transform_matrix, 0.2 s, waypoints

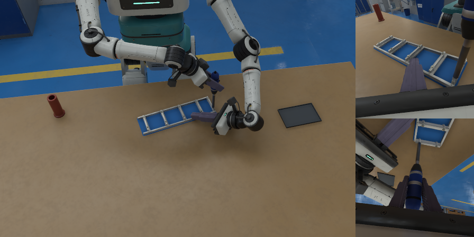R 394 263 910, -22 60 -77, -94 -34 0, 30. L 446 170 787, -45 -80 -39, -87 49 -1, 0. Base. Camera 1350 150 1920, -62 -3 -78, 1 100 -5
right matrix: 0.262 -0.940 -0.218 0.394 -0.726 -0.341 0.598 0.263 -0.636 0.001 -0.771 0.910; gripper: 0.030
left matrix: -0.196 -0.874 -0.446 0.446 -0.342 0.487 -0.804 0.170 0.919 -0.005 -0.394 0.787; gripper: 0.000
base: 0.000 0.000 0.000

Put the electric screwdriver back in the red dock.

right matrix: 0.261 -0.940 -0.219 0.395 -0.727 -0.341 0.596 0.263 -0.635 0.004 -0.772 0.933; gripper: 0.000
left matrix: -0.195 -0.875 -0.443 0.445 -0.357 0.484 -0.799 0.171 0.914 0.002 -0.407 0.782
base: 0.000 0.000 -0.001
